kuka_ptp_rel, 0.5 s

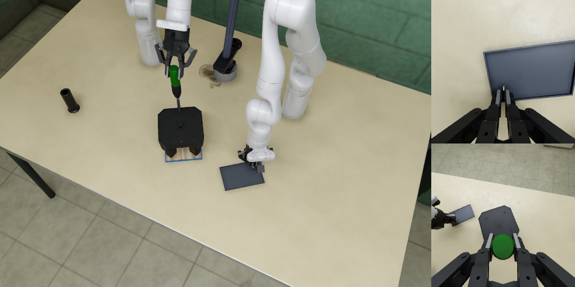R joints 23 0 -42 111 32 53 111, 337 -33 1095, 52 12 -84, 21 -98 -1, 31. L joints 15 32 10 131 -16 18 -23, 368 285 795, -1 0 -100, 51 -86 -1, 6. Camera 1017 433 1987, -47 -22 -85, -43 90 1

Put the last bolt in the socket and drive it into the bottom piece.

R: PTP_REL {A1 -0.07, A2 -0.45, A3 0.07, A4 -0.86, A5 -0.87, A6 0.87, A7 1.06}
R: GRIP(0.0)
L: PTP_REL {A1 0.14, A2 0.87, A3 0.15, A4 -0.22, A5 -1.33, A6 -0.58, A7 -1.45}
L: GRIP(8.1)
